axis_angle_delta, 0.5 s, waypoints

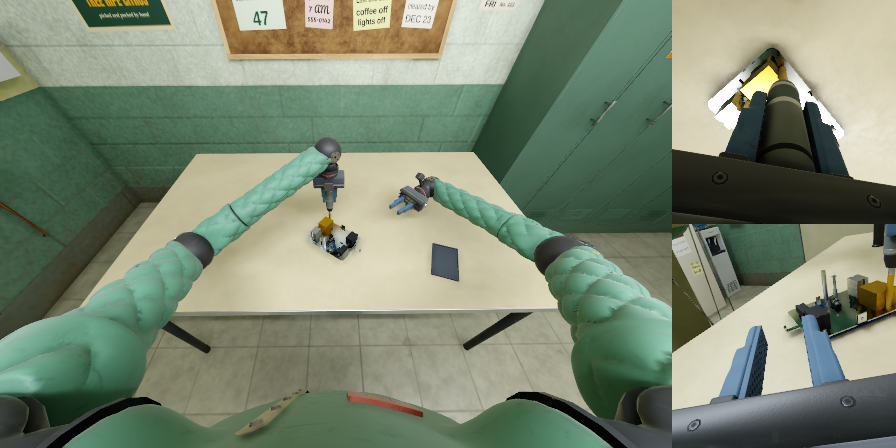R 776 -246 121, -57 82 -5, 82 58 0, 31. L 808 15 148, 3 0 -100, 0 -100 0, 29. Base. Head -1 47. Camera 145 -4 733, 67 -1 -74, -1 -100 0

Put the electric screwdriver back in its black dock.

right position: -0.1 0.0 0.0
left position: -0.2 0.3 6.4; rotation: 0.18 0.98 0.05 0.2; gripper: 0.0
